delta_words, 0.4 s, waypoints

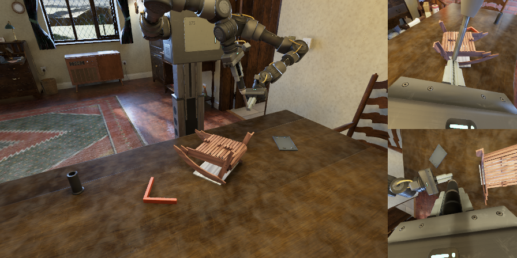R 199 254 983, 35 93 10, -54 29 -79, 31. L 267 420 1011, -48 48 -74, -76 20 62, 2. Base. Camera 657, -1 47 88, 100 2 0

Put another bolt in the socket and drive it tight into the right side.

R up 1 tipaway 0 close 31 L right 2 up 2 near 4 tipaway 6 cw 17 tipleft 2 close 2 B500500500
